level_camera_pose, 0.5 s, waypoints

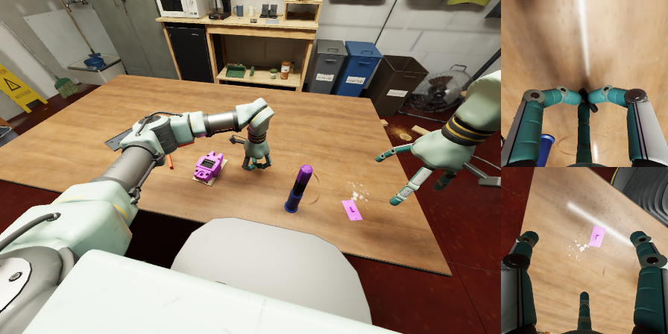R 406 366 251, 0 100 -1, -98 0 22, 142, tips 0 -82 147, 71 41 147, -71 41 147. L 19 519 423, -1 100 1, -19 -1 98, 11, tips 0 14 132, 11 -7 131, -10 -7 131. Base. Camera 556, 0 78 63, 100 0 0
R601592313500600499402500522142t500500500i500500500m500500500 L505630356499600501481499598011t500500500i500500500m500500500 B500500500

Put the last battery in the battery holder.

R601591313500600499402500522142 L499623356498600501488499599000t500498499i500501499m501502498
